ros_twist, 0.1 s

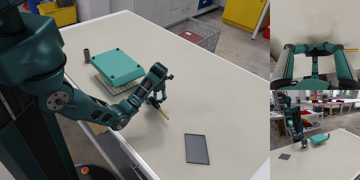R 296 434 48, 3 -4 -100, 31 -95 5, 21, tips 0 -13 144, 11 6 145, -27 16 151. Base. Camera 450 -329 813, -25 70 -67, 94 33 1

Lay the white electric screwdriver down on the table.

twist: {linear: {x: -0.006, y: -0.002, z: -0.044}, angular: {x: -0.02, y: -0.05, z: -0.02}}
gripper: {position: 0.006}
thumb: {thumb_x: 0.000, thumb_y: 0.000, thumb_z: 0.000}
index: {index_x: 0.000, index_y: 0.000, index_z: 0.000}
middle: {middle_x: 0.000, middle_y: 0.000, middle_z: 0.000}
cmd_vel: {linear: {x: 0.000, y: 0.000}, angular: {z: 0.00}}
